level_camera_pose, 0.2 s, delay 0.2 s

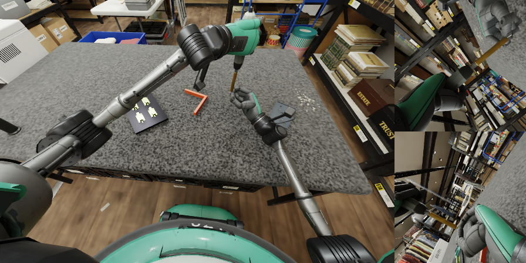R 114 345 402, -93 -25 26, 27 -3 96, 0, tips 18 41 106, 19 53 107, 6 45 63, -10 43 56, -22 42 51. L 127 177 462, 17 6 98, -97 -13 18, 0, tips 34 -64 103, 20 -39 66, 5 -38 66, -10 -34 62, -22 -32 59. Base. Camera 509, -1 83 55, 100 1 0
R528586351407475526527497596000t500500500i500500500m500500500r500500500l500500500 L532544365517506598403487518000t500500500i500500500m500500500r500500500l500500500 B500500500

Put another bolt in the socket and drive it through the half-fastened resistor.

Rt501504498i500497498m500500501 L532544365517507598403487518000t500499499i501492492m500493492r499493491l500491488
